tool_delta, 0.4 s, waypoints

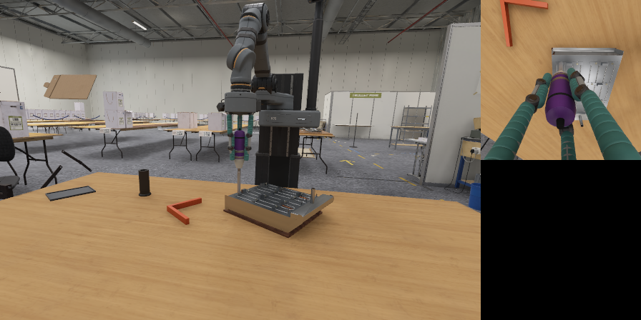R 0 129 744, 0 100 -1, -2 1 100, 36. Base. Camera 1086, 0 19 98, 100 -2 0

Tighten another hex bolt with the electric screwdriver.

R500500503500500500464
